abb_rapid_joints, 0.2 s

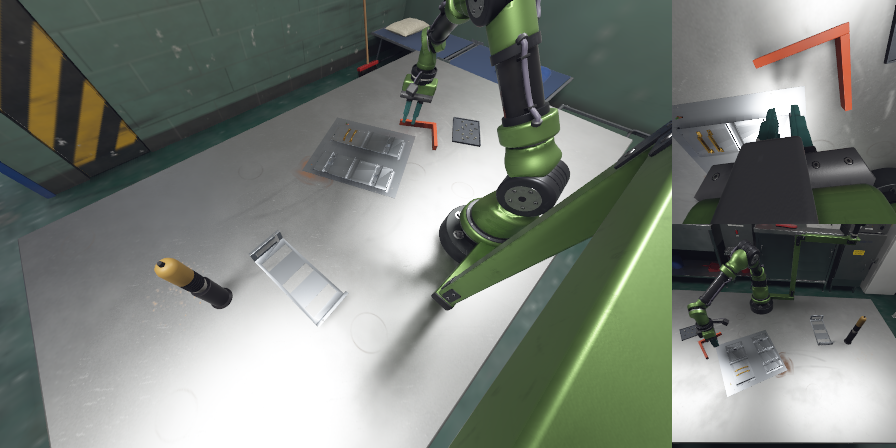R joints -4 38 -42 98 13 65 -6, 394 -199 73, 0 0 -100, -88 -48 0, 20. Camera 31 455 531, 39 -35 -85, -66 -75 0
MoveAbsJ [-4.2,38.3,-42.4,98.3,13.0,65.2,-6.4], vmax, fine, tool0;
g_MoveTo 19.9;

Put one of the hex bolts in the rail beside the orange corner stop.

MoveAbsJ [1.3,37.2,-42.8,100.7,12.8,63.9,-12.9], vmax, fine, tool0;
